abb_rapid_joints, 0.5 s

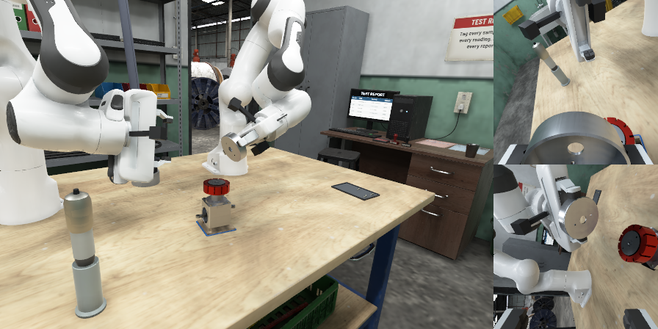R joints 30 -9 -16 160 96 71 -75, 384 -100 245, 0 98 -20, 24 -20 -95, 80. L joints -64 26 89 147 85 36 6, 445 57 224, 0 -93 -38, -88 18 -44, 74. Camera 1004 -402 389, -71 64 -28, 66 75 5
T_ROB_R: MoveAbsJ [30.2,-9.0,-15.7,160.0,96.2,70.7,-74.8], vmax, fine, tool0;
T_ROB_R: g_MoveTo 80.0;
T_ROB_L: MoveAbsJ [-64.1,25.9,89.4,146.7,84.7,36.2,6.4], vmax, fine, tool0;
T_ROB_L: g_MoveTo 73.7;

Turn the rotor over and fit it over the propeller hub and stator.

T_ROB_R: MoveAbsJ [32.7,-1.7,-14.5,158.2,106.6,82.4,-68.1], vmax, fine, tool0;
T_ROB_L: MoveAbsJ [-61.9,38.0,89.1,151.1,99.9,42.2,11.1], vmax, fine, tool0;
T_ROB_L: g_MoveTo 63.7;
